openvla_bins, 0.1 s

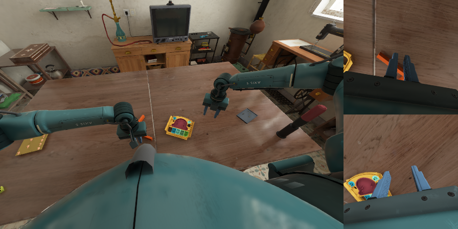R 214 -2 638, 0 64 77, 93 28 -23, 48. L -163 127 552, 0 63 78, -99 12 -10, 14. Base. Camera 581, 0 -63 -77

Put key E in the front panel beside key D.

128 128 128 128 128 128 111 111 133 123 128 117 114 32 128 128 128
